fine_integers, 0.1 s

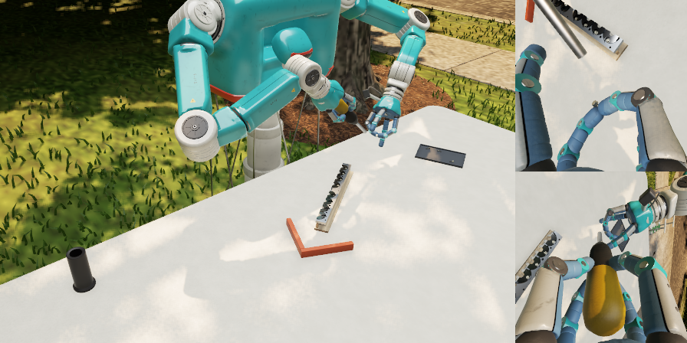R 316 0 239, 3 76 -65, 86 31 40, 26, tips 0 -19 123, 21 0 122, 0 20 123, -19 0 123. L 331 167 104, 17 -64 -75, -97 -26 0, 0, tips 0 5 110, 77 0 121, 0 -6 111, -78 0 121. Base. Camera 1002 -911 734, -64 56 -53, 66 75 0
31592,-3,23883,-12749,-22030,-10301,2635,0,-1929,12302,2075,0,12243,0,2047,12308,-1919,0,12261,33100,16715,10371,20537,-15758,7804,0,0,549,11013,7671,0,12061,0,-568,11063,-7769,0,12090,0,0,0

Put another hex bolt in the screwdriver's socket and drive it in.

31839,312,23727,-12728,-22035,-10337,1141,-100,468,10855,-920,100,10341,-500,-1451,9905,1382,100,10058,32587,16086,10756,20481,-15747,7891,0,0,270,10811,7678,0,12055,0,-103,10758,-7738,0,12105,-5,0,-3
